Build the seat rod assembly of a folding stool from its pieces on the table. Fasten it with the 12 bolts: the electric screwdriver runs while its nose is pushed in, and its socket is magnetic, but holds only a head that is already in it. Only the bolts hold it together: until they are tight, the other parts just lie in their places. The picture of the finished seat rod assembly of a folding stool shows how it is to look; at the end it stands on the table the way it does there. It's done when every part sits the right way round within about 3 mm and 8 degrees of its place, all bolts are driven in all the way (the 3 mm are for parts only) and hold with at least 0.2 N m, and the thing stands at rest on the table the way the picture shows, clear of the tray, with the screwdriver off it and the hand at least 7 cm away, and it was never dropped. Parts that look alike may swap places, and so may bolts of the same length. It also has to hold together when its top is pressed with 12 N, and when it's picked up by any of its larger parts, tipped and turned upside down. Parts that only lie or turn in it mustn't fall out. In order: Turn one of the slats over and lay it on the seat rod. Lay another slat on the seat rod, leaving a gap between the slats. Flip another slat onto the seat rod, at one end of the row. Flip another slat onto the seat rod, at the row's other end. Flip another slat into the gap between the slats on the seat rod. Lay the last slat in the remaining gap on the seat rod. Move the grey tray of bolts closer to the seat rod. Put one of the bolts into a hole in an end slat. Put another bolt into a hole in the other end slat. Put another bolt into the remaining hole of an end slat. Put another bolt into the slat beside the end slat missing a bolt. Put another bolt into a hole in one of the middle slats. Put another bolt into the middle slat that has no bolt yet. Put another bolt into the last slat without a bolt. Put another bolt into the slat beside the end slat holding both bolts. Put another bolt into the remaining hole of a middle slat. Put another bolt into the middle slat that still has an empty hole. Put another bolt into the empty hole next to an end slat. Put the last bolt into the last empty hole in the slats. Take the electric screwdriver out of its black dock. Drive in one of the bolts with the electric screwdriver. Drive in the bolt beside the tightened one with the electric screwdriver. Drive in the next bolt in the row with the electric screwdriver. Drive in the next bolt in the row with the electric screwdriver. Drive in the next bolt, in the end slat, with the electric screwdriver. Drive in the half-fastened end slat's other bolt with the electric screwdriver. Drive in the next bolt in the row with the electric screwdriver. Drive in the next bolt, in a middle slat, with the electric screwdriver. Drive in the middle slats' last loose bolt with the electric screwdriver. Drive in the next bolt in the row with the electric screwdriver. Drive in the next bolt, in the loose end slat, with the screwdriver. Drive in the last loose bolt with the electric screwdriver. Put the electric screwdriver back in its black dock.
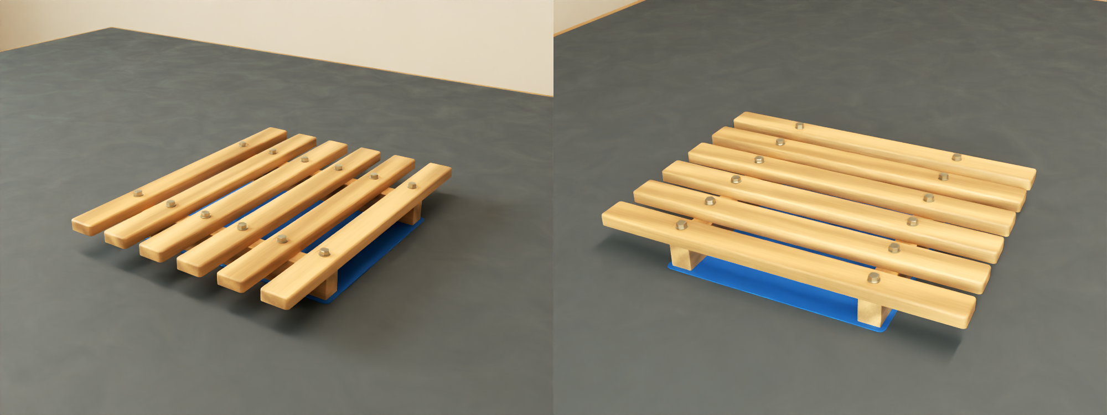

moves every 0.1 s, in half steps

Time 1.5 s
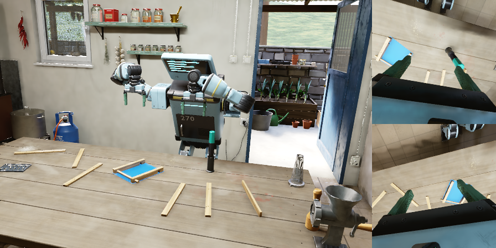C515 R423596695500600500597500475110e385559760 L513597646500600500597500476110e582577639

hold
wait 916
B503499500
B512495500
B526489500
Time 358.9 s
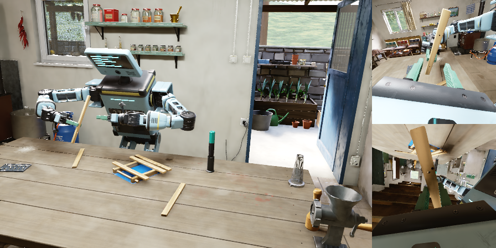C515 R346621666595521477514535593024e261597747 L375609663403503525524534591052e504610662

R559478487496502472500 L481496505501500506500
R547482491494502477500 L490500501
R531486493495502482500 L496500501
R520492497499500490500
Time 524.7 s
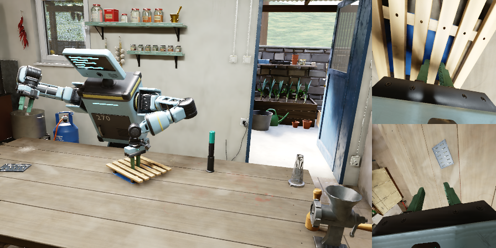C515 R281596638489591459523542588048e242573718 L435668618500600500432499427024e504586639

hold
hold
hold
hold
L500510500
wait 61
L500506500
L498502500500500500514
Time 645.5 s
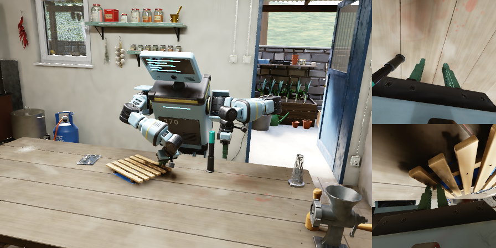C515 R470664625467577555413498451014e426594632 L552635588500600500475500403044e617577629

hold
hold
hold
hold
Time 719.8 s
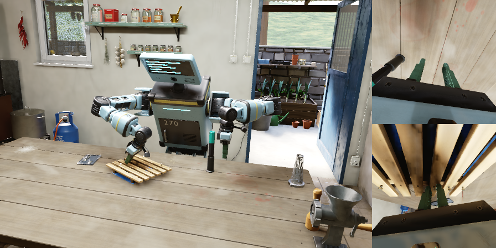C515 R421664631454585526460506409014e383589649 L552635588500600500475500403044e617578629

R502494500 L500492500
R502488500 L500486500
R502482500 L500478500
R500472500 L500468500498500500500
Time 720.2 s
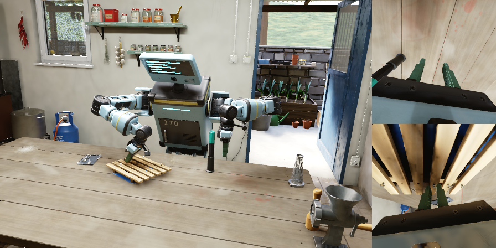C515 R421662631454585526460506409014e383587649 L552632588500600500475500403044e617577629

R500464500e501470504 L500460498496500501500
R500462500e505456503 L500450498490500501500e506486511
R500464500 L497444496484500504500
R499470504 L498438498479500505500
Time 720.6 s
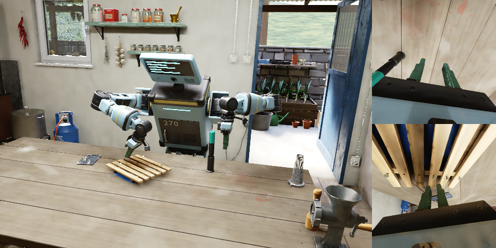C515 R421654631454585526460506409014e383580650 L552622587499600493476493403044e618575631

R500472500 L495426495473500506500
R498490500 L497428492473500508500e512502514
L497428490471500508500
R500500500 L499436490475500506500e507504509
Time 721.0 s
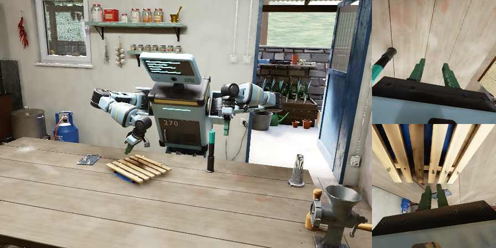C515 R421651631454585526460506409014e382578651 L551606586493596472477471407044e621574635

Re504496497 L499446494479500505500
L499464496484500504500e505498507
R502500498500500500500 L499478496490500501500
L500494498496500501500
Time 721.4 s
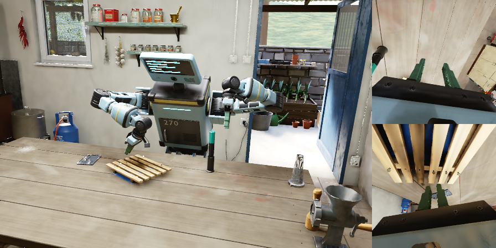C515 R421651631454585526460506409014e382579650 L551597585490591460478459411044e622574637

L498492498
hold
hold
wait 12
B500501500
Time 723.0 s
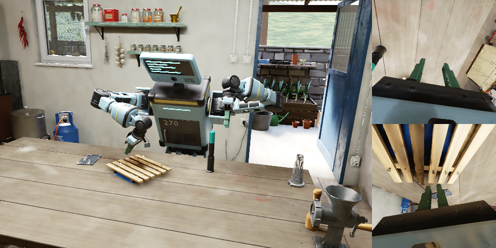C515 R421650631454585526460506409014e382578650 L551596585490591459478458412044e622574637

B499504500
R500500500 B497509500
B496514500
B494520500
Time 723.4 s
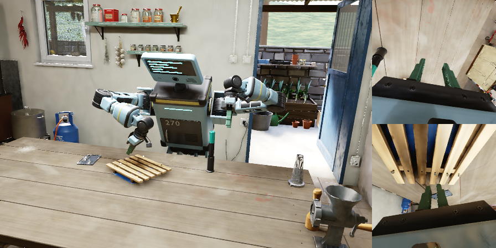C515 R425651631454585526460506409014e386578650 L554596585490591459478458412044e626574637

B493524500
B492528500
B491531500
B491533500
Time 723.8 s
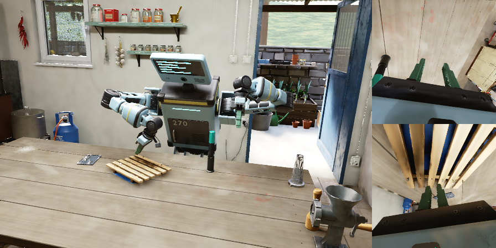C515 R437651632454585526460506409014e399578651 L567596585490591459478458412044e639574637

B490535500
B490536500
B490535500
B490534500
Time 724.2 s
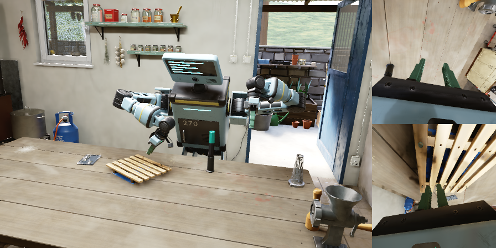C515 R454650632454585526460506409014e415578651 L584596586490591459478458412044e655574638

B490533500
B491530500
B492527500
B494523500
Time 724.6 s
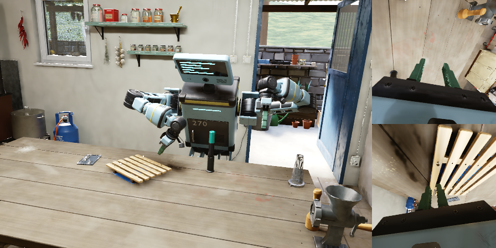C515 R468650633454585526460506409014e429578652 L598596586490591459478458412044e669574638

B495519500
B496514501
B497509500
hold
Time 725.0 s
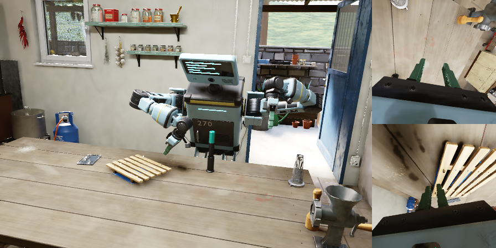C515 R475650633453585526460506409014e436578652 L605596587490591459478458412044e676574639

hold
hold
L500500500
hold
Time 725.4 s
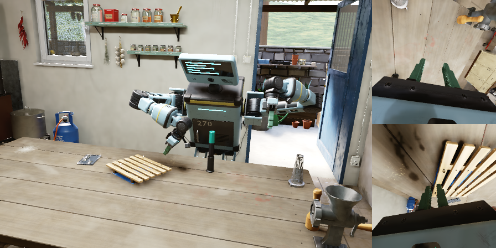C515 R475651633454585526460506409014e436578652 L605596587490591459478458412044e676574639

hold
hold
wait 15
R500498500
R502492500e504486499
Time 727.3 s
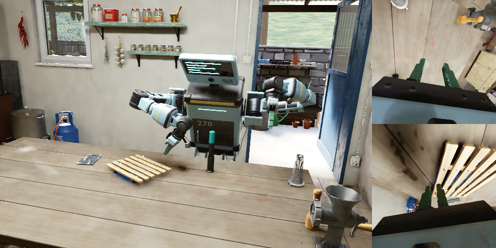C515 R475650633454585526460506409014e436578652 L605596587490591459478458412044e676574639

R502486500e506474501 Le500500500
R500480500e507470503
R496474503500502500500
R494466501496504501500
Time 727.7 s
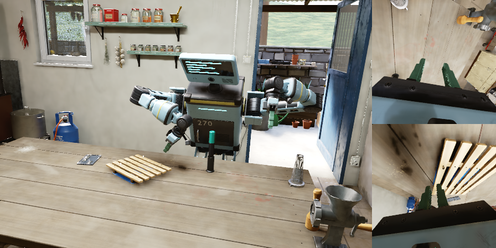C515 R475646633454585526459505409014e437573653 L605596586490591459478458412044e676573639

R488474504494508503500
R482478501490512503500
R476486502484518504500
R468492503481522505500
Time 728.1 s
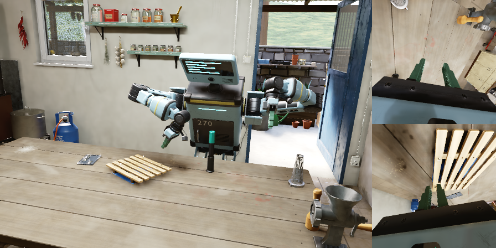C515 R471641633454586523451497413014e433570657 L605596587490591459478458412044e676573639

R462496504481524507500e474488532
R460498504479526507500
R460498506477526507500
R458498506477526507500
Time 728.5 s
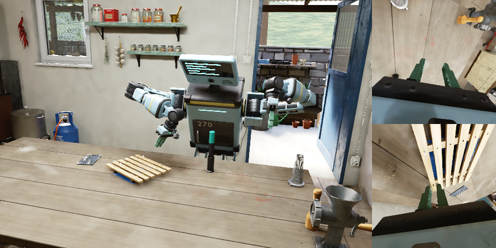C515 R463640634454587518436481426014e427568665 L605596587490591459478458412044e676575638

R458502506477528507500
R458502506477528507500
R458500506479526507500
R458500504479526507500
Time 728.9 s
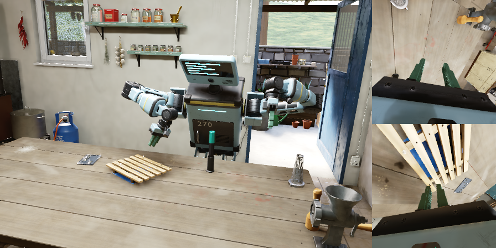C515 R453640636452587513423466446014e421569673 L605596587490591459478458412044e676575638

R458502504477528507500
R456502506477528507500
R459504508477526507500
R461506508477526507500
